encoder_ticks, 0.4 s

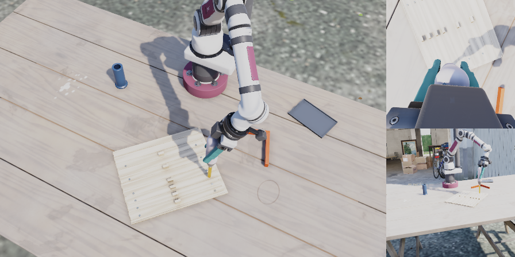R joints -40 33 93 -46 77 101, 366 185 165, 14 -38 -91, -94 -35 0, 36. Camera 862 392 1091, -49 -25 -83, -46 89 0
1595,2420,3108,1522,2919,3197,36

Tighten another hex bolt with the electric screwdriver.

1595,2425,3108,1523,2914,3201,26
